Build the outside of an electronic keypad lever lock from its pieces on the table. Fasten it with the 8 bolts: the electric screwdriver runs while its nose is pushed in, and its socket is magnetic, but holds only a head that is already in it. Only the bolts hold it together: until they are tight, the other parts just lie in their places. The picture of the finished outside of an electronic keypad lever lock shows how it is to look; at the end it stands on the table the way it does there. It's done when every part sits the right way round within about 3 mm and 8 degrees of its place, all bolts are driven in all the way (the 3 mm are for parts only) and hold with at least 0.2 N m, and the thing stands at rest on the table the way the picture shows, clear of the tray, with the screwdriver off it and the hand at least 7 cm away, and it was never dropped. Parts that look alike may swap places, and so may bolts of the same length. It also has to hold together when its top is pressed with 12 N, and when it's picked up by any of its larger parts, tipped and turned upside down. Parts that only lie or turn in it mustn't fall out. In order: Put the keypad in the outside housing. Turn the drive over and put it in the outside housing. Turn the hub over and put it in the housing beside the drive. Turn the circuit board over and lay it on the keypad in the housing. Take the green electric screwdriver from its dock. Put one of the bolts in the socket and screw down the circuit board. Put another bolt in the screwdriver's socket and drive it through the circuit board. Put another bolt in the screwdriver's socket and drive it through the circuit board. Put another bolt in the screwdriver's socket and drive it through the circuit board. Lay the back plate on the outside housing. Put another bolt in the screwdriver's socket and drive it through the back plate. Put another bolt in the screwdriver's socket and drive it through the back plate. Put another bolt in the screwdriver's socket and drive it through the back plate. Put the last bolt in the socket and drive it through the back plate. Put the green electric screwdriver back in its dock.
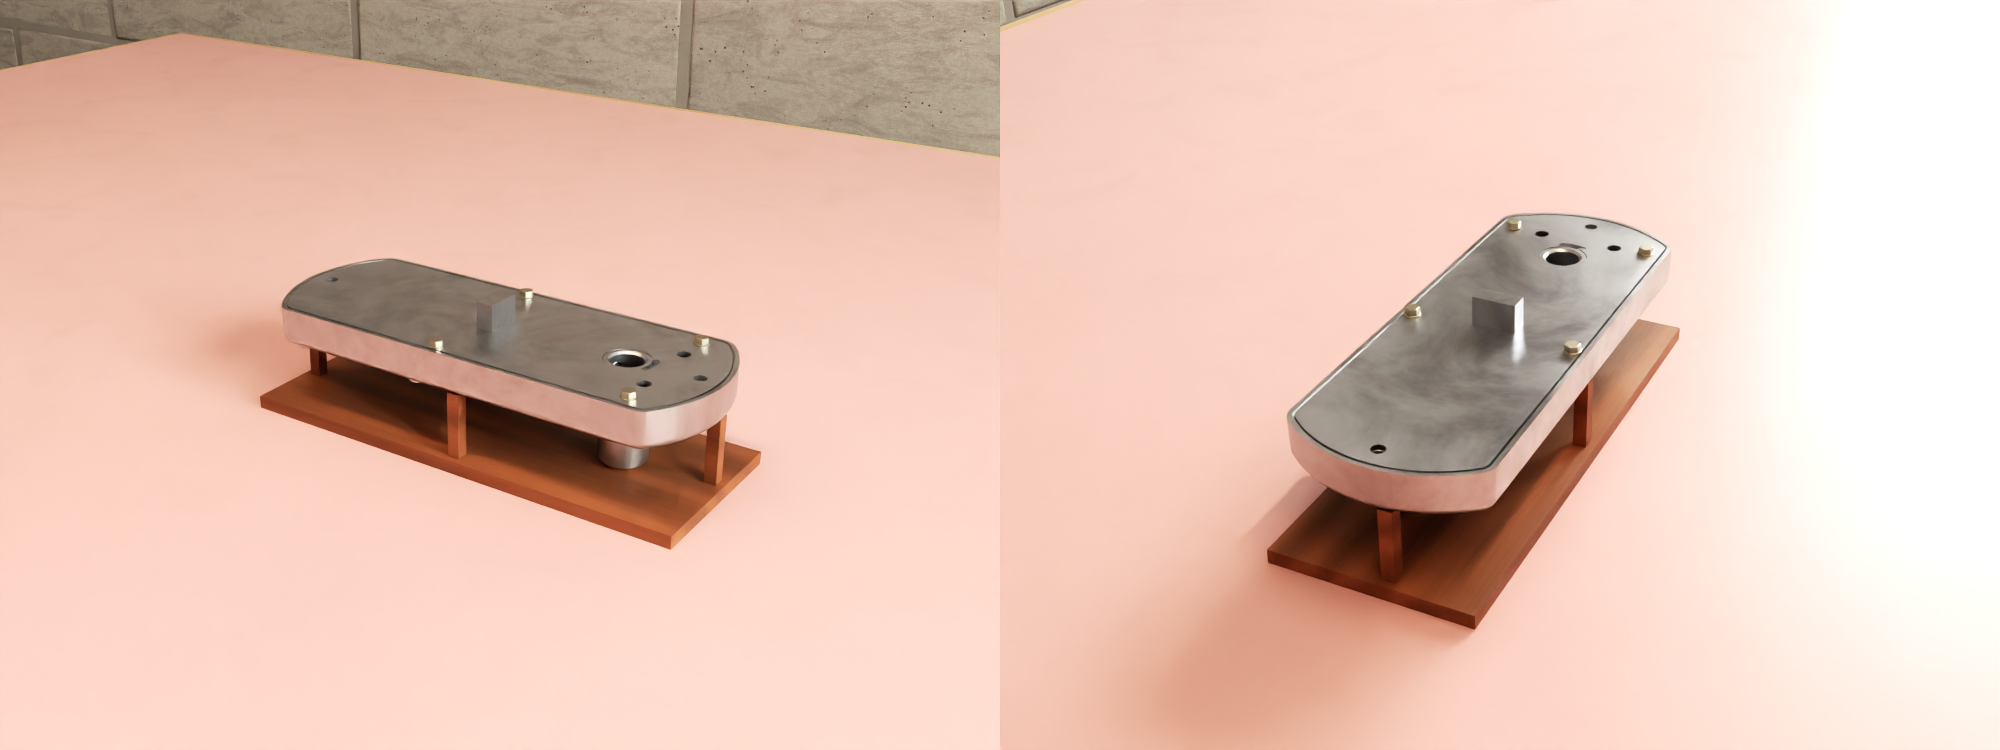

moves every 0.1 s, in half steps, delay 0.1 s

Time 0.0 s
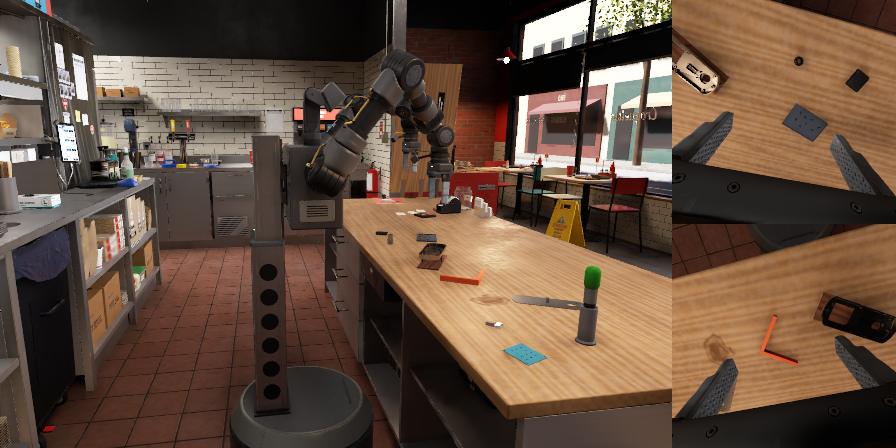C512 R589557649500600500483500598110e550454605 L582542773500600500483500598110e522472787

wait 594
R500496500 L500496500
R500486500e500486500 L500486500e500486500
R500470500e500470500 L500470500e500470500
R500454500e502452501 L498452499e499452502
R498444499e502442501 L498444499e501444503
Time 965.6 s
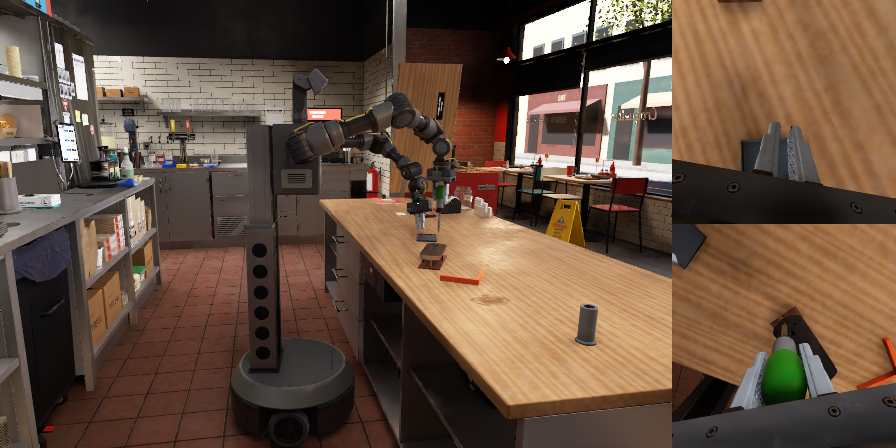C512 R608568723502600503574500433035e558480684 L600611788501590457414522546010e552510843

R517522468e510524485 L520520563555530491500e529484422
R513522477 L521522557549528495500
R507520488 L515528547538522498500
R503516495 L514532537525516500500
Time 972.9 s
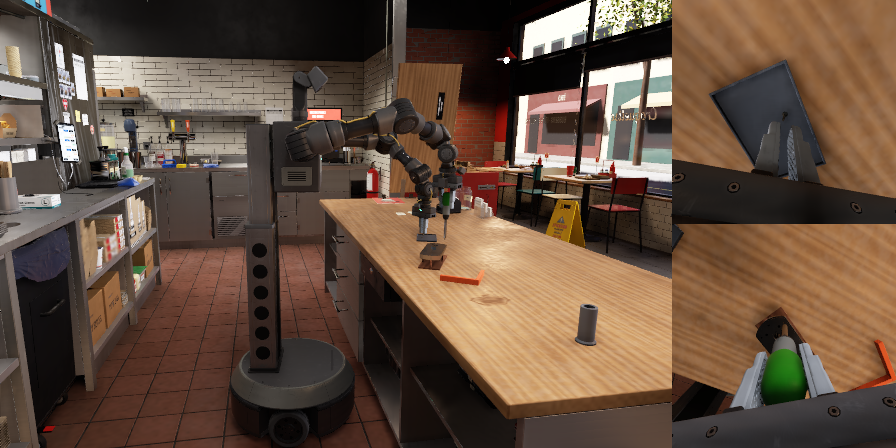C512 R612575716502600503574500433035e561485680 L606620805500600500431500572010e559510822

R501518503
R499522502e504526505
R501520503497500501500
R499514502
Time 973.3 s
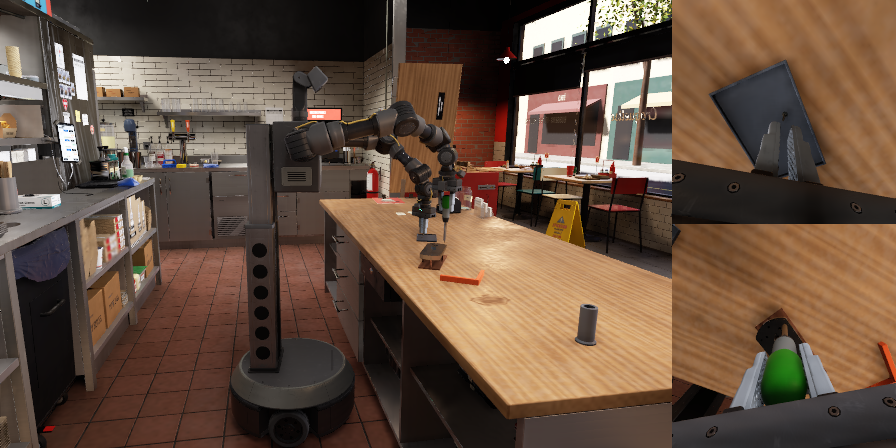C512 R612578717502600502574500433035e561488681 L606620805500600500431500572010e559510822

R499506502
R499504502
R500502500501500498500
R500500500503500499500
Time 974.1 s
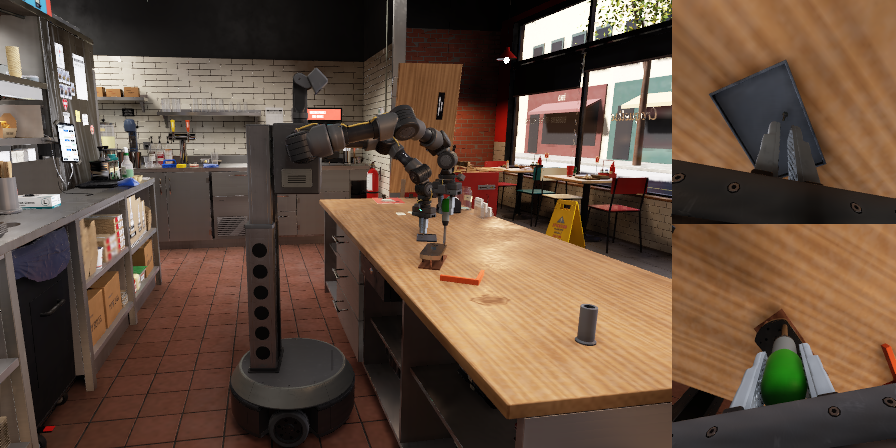C512 R612581717502600502574500433035e561490681 L606620805500600500431500572010e559510823

R501504498
R503504499
hold
R502504501
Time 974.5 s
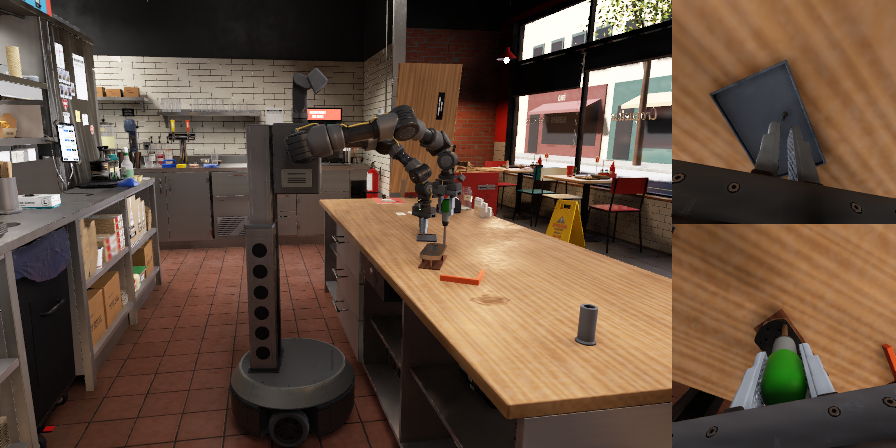C512 R612581717502600503574501433035e562491681 L606620805500600500431500572010e559510823

R499502502
R497502501
R496502500
R497502496
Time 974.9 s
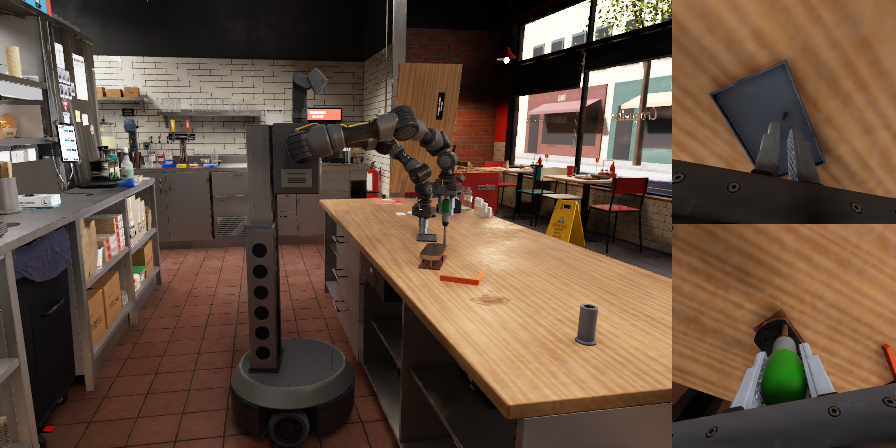C512 R612582717502600502574500433035e562491681 L606620805500600500431500572010e559510823

R500502496
R502502496
R503502499
R501502503
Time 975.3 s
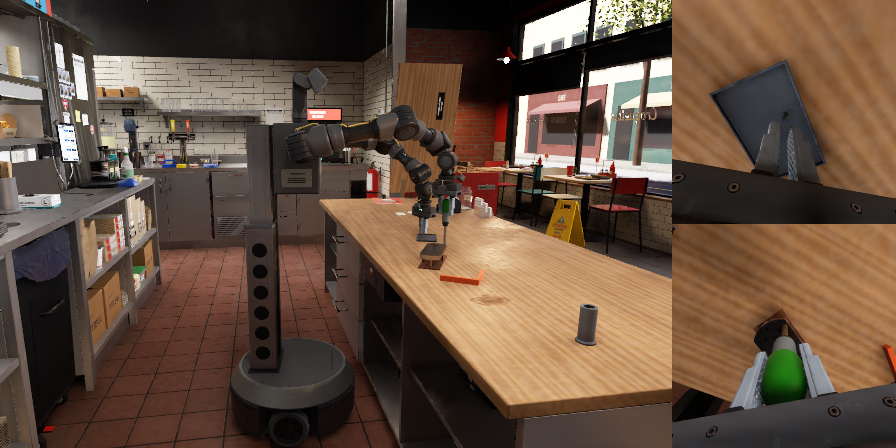C512 R612582716502600503574501433035e562491680 L606620805500600500431500572010e559510823

hold
R499502502
hold
hold
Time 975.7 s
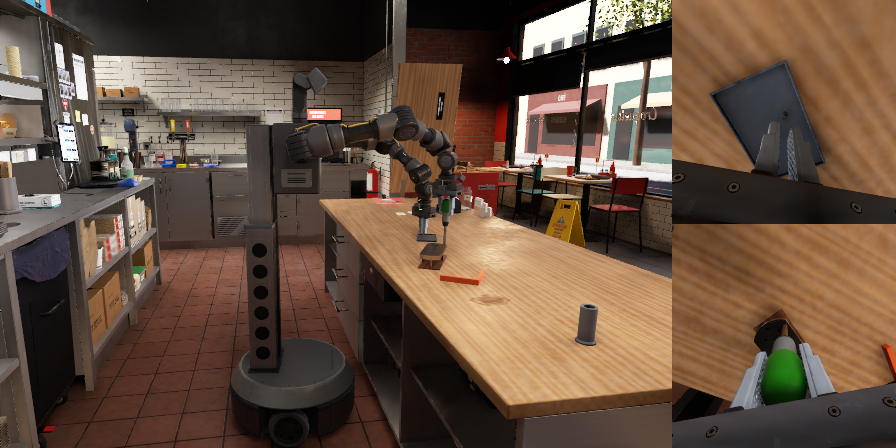C512 R612582717502600502574500433035e562491681 L606620805500600500431500572010e559510823

hold
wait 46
R500504500
R500508500
hold
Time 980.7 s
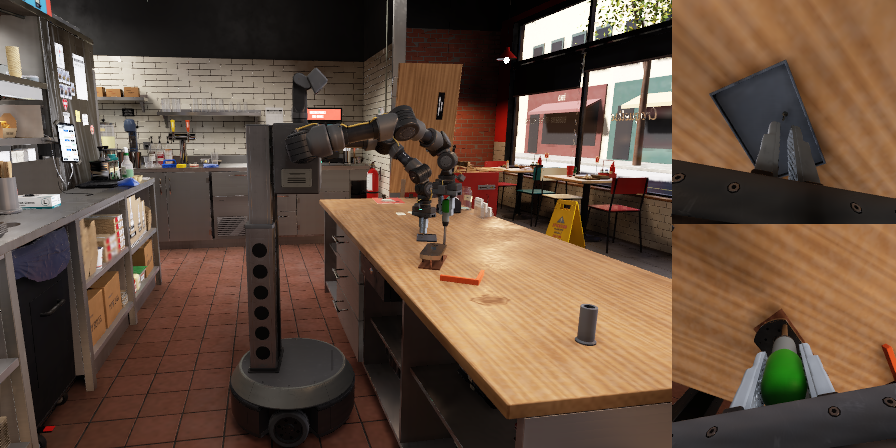C512 R612582717502600502574500433035e562491681 L606620805500600500431500572010e559510823

R500508500
hold
hold
hold
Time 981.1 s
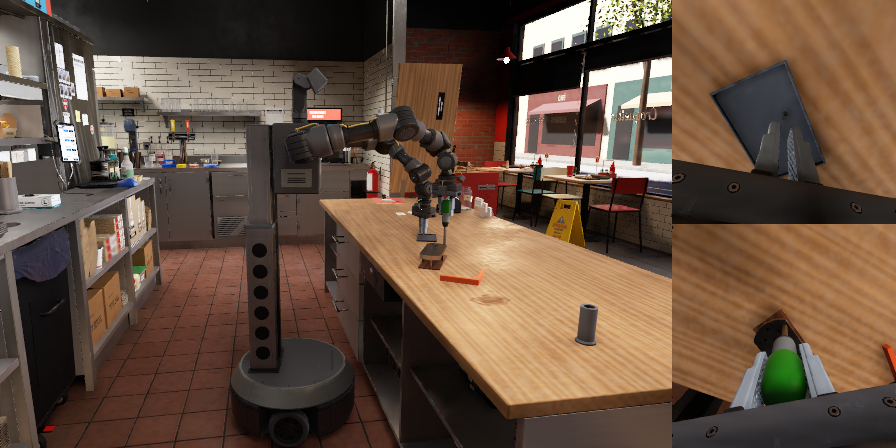C512 R612582717502600502574500433035e562491681 L606620805500600500431500572010e559510823

hold
hold
R500508500
R500510500
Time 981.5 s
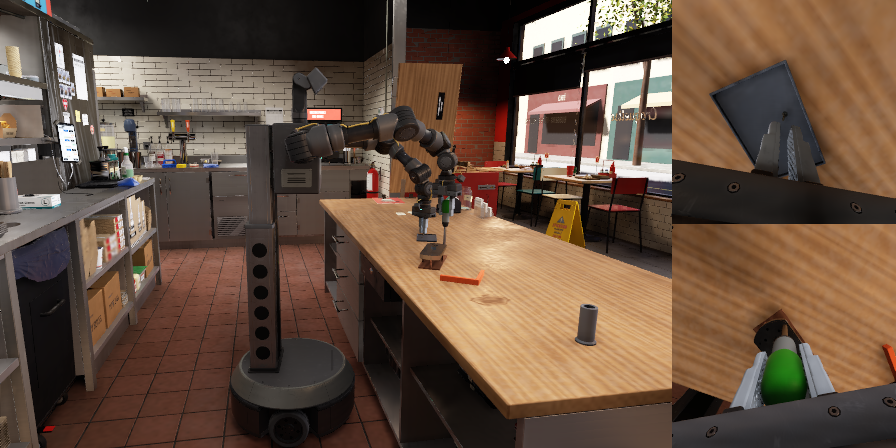C512 R612582717502600502574500433035e562491681 L606620805500600500431500572010e559510823

hold
L500502500
R500508500 L503510499
R500510500 L503520499500502500500
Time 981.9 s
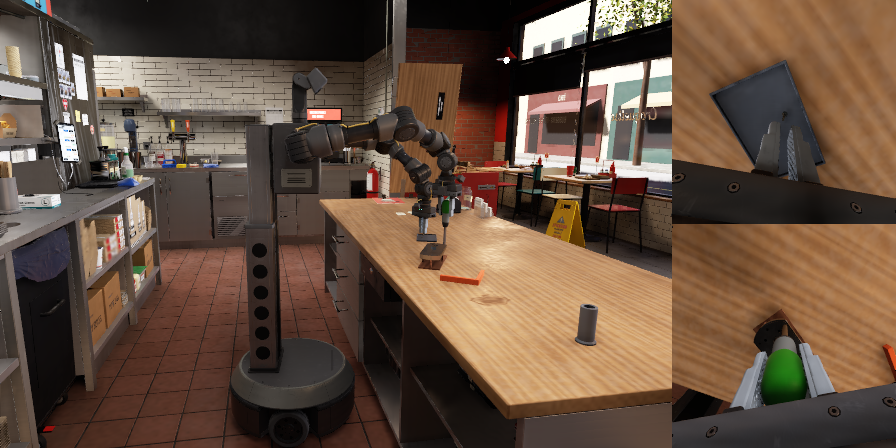C512 R612583717502600502574500433035e562492681 L606620805500600500431500572010e559510823

L504528497500504500500
R500510500 L503530499
R500510500 L503522499
L502512501
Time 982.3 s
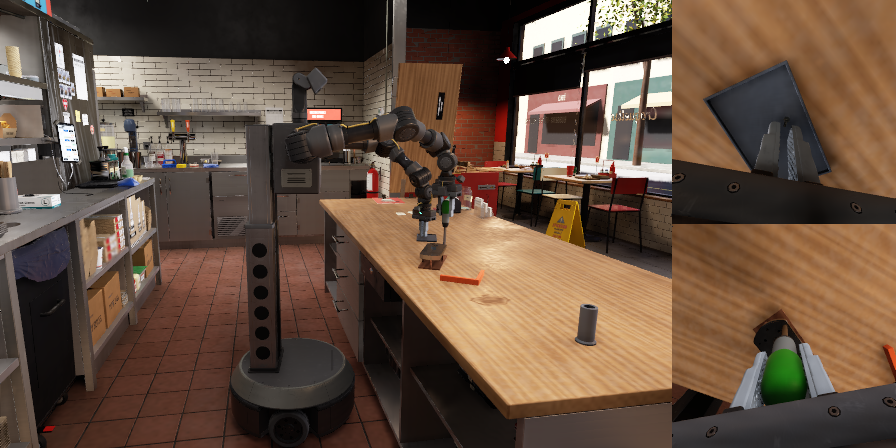C512 R612583717502600503574500433035e562492681 L606625805500600500432500573010e560514821

R500510500
L500502500
R500512500 L501502498500500500489
hold
